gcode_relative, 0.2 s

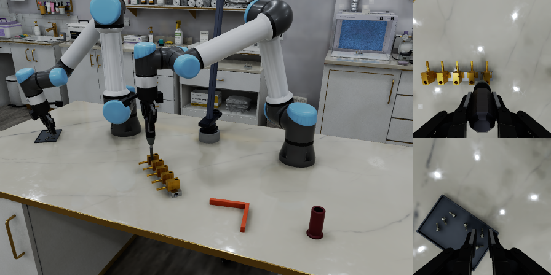R 279 -680 51, -22 10 -97, 41 91 0, 20. L 367 -102 193, 0 0 -100, -68 -74 0, 34. Camera 1453 545 674, -86 -33 -39, -36 93 1

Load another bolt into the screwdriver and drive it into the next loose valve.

T1 G91 G1 X-0.6 Y-0.4 Z-3.9 A0.0 B0.0 C0.0 S17.4
T2 G91 G1 X-0.1 Y-0.5 Z-2.5 A0.0 B0.0 C0.0 S0.0
